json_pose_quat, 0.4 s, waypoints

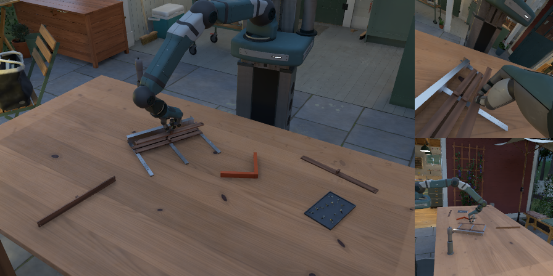R 521 -188 85, -14 -19 -97, -80 60 0, 0, tips 16 37 124, 17 53 126, 6 45 63. Base. Camera 1603 468 880, -75 -35 -55, -41 91 -1
{"arm": {"position": [0.521, -0.188, 0.085], "rotation": [0.106, 0.445, -0.887, 0.055], "gripper": 0.000, "thumb": [0.016, 0.037, 0.124], "index": [0.017, 0.053, 0.126], "middle": [0.006, 0.045, 0.063]}, "base": [0.000, 0.000, 0.000]}

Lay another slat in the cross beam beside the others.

{"arm": {"position": [0.522, -0.186, 0.096], "rotation": [0.117, 0.399, -0.905, 0.096], "gripper": 0.001, "thumb": [0.018, 0.045, 0.121], "index": [0.018, 0.045, 0.123]}, "base": [0.000, 0.000, 0.001]}
